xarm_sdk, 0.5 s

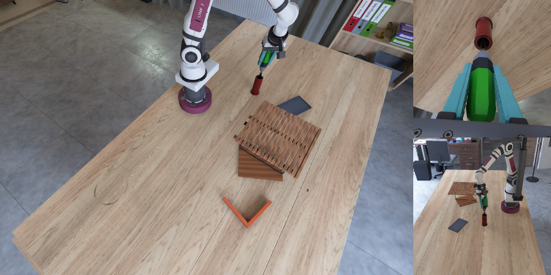R 223 237 186, -16 23 -96, -81 -58 -1, 31. Camera 410 -489 725, -28 41 -87, 82 57 0
arm.set_servo_cartesian([222.5, 237.2, 186.1, -179.7, 16.4, -54.5])
arm.set_gripper_position(325)

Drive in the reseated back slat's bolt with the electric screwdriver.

arm.set_servo_cartesian([236.6, 218.4, 279.7, -179.2, 16.1, -62.4])
arm.set_gripper_position(2)
